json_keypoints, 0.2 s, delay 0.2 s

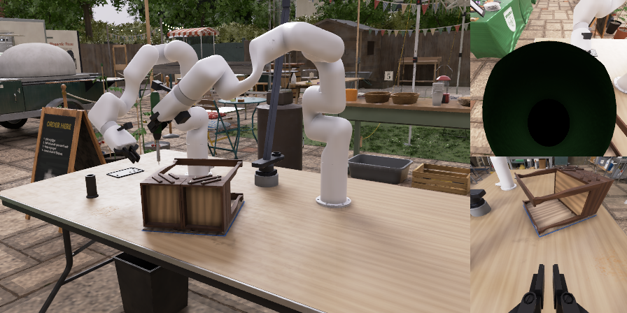R 380 -382 152, 0 81 -58, 100 -1 -2, 12. L 530 -63 328, 3 -78 -63, -100 -4 0, 29. Camera 1466 958 544, -77 -59 -23, -60 80 -3
{"right": {"points": [380.3, -479.3, 222.1, 364.6, -381.6, 152.3, 396.2, -382.1, 151.8]}, "left": {"points": [525.6, 30.5, 403.7, 504.8, -63.7, 328.2, 554.2, -61.8, 328.3]}}

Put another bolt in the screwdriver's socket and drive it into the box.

{"right": {"points": [316.4, -526.8, 232.2, 299.6, -457.1, 134.6, 331.2, -458.0, 133.7]}, "left": {"points": [528.4, 39.4, 385.1, 522.2, -54.1, 309.5, 542.1, -53.3, 309.6]}}
